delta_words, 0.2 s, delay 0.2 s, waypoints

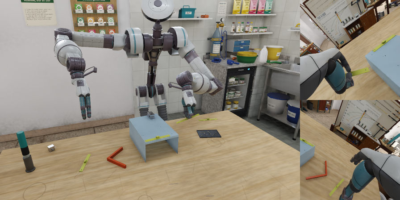R -344 443 988, 0 100 0, 33 0 -94, 119, tips 21 -13 152, 30 130 154, 6 130 155. L 228 563 1121, 1 100 -7, -25 7 96, 0, tips 24 -47 133, 27 -70 135, 9 -56 78. Base. Camera 752, 0 37 93, 100 1 0

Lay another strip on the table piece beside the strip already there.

R right 0 tipaway 0i500500500m500500500 L left 88 up 9 near 36 ccw 4 open 1t502493497i501506497m500500500
